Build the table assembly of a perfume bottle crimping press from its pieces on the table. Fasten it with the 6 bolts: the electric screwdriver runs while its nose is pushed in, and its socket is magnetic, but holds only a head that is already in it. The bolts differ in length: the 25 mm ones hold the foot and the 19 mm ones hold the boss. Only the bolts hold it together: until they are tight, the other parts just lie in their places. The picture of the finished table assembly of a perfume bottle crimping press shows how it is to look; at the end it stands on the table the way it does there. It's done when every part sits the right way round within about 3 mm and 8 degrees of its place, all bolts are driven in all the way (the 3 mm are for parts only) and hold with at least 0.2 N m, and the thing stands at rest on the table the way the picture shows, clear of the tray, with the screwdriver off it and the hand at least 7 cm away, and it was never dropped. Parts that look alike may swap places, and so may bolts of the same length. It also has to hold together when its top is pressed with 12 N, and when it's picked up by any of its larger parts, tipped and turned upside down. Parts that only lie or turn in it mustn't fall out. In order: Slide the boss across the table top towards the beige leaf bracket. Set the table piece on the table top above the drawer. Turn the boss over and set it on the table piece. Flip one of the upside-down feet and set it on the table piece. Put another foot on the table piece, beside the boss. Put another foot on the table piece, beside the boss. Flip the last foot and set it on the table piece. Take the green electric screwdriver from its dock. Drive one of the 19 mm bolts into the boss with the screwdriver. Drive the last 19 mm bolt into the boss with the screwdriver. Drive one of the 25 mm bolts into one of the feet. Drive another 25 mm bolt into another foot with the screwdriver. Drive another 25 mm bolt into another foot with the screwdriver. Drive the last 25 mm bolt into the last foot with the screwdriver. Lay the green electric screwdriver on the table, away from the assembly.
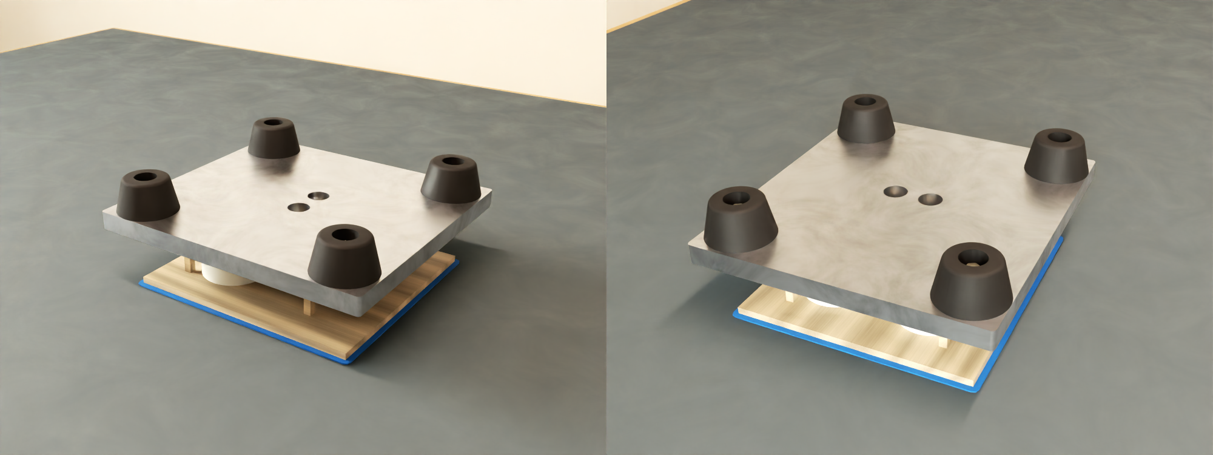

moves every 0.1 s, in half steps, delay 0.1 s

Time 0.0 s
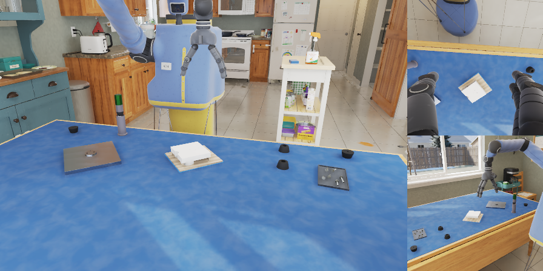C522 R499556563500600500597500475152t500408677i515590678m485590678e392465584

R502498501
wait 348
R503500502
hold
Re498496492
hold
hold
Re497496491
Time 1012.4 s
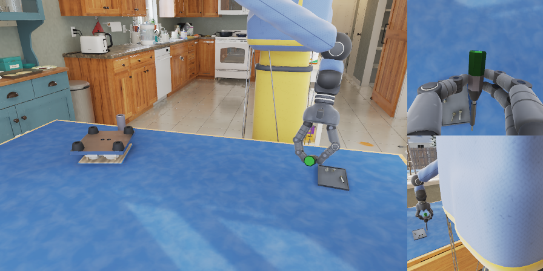C522 R589607463484594470413501549026t500477675i515525677m485524677e518468522

R504496501499500502500
R502496501
hold
hold
R502496501503500499500
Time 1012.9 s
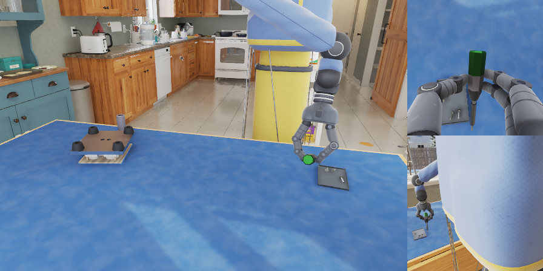C522 R589607463483594469413500549026t500477675i515525677m485524677e518468522

hold
hold
R503496502
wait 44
R503494502
R503482499
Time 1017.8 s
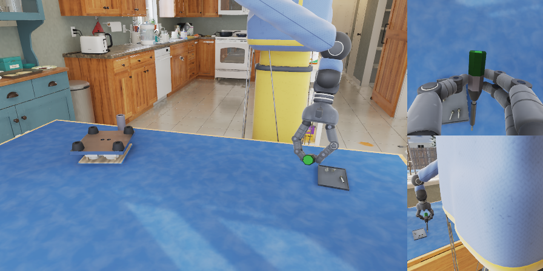C522 R589607463483594471413500549026t500477675i515525677m485524677e518468522

R503470499
R502476501
R503490502
hold
hold
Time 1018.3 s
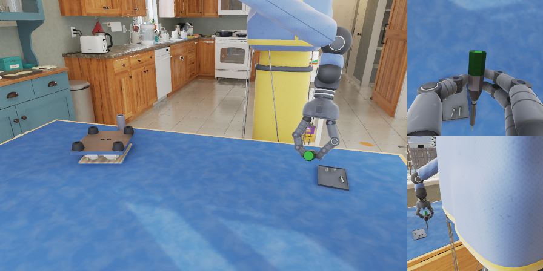C522 R589604463483594471413500549026t500477675i515525677m485524677e518466522

hold
hold
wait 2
B500498500
B500492500
B499484500
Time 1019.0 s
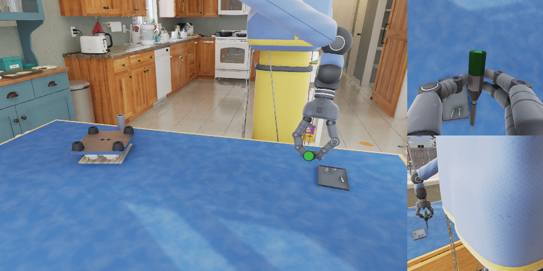C522 R588604463483594471413500549026t500477675i515525677m485524677e516466522

R498494503 B499476500
B499469500
R496494502498500499500 B499463500
B498457500
R501496503 B498452500
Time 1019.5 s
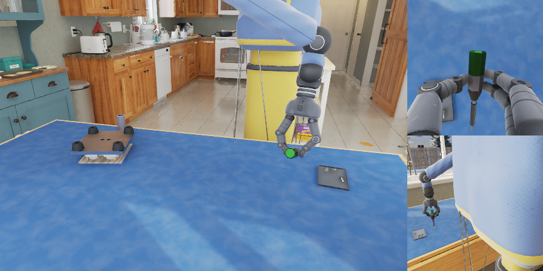C522 R571604469483594470413500549026t500477675i515525677m485524677e499466528

B498447500
B498443499
B497441499
B497439500
B497438500
